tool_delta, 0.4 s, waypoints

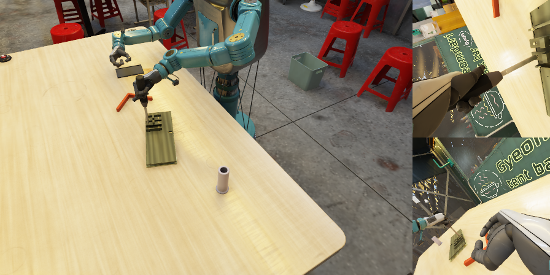R -398 704 1226, 75 20 -63, -65 4 -76, 4, tips 18 33 106, 18 60 108, 6 44 74. L -252 643 830, -12 39 -91, 99 -3 -14, 0, tips 67 -96 78, 21 -31 71, 5 -29 60. Base. Camera 833, 0 71 71, 100 -1 0

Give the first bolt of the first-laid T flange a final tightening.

R500500500t500500500i500499500m500500499 L504501502500501500500t498500502i500500493m500494498 B500500500
